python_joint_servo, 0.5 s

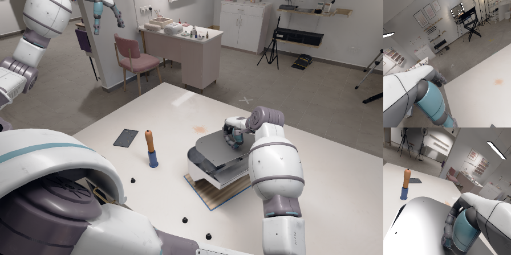R joints 44 40 -31 101 73 -71 -20, 666 -162 239, -2 14 -99, 57 81 10, 0, tips 25 44 133, 28 67 135, 9 55 79. L joints 69 55 -15 93 58 -102 11, 692 523 599, 0 0 -100, -100 0 0, 119, tips 21 14 152, 30 -130 154, 6 -130 154. Torso joints 560. Base. Camera 16 -441 884, 63 46 -63, 58 -81 -1
right.servo_j([0.760, 0.699, -0.540, 1.765, 1.274, -1.244, -0.353])
right.gripper.move(0.000)
right.move_thumb(0.025, 0.044, 0.133)
right.move_index(0.028, 0.067, 0.135)
right.move_middle(0.009, 0.055, 0.079)
left.servo_j([1.202, 0.956, -0.260, 1.616, 1.011, -1.782, 0.192])
left.gripper.move(0.119)
left.move_thumb(0.021, 0.014, 0.152)
left.move_index(0.030, -0.130, 0.154)
left.move_middle(0.006, -0.130, 0.154)
torso.move(0.560)
base.move(0.000, 0.000, 0.000)

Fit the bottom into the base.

right.servo_j([0.784, 0.668, -0.570, 1.737, 1.308, -1.272, -0.435])
right.move_thumb(0.028, 0.057, 0.126)
right.move_index(0.030, 0.054, 0.126)
left.servo_j([1.200, 0.957, -0.259, 1.617, 1.012, -1.782, 0.192])
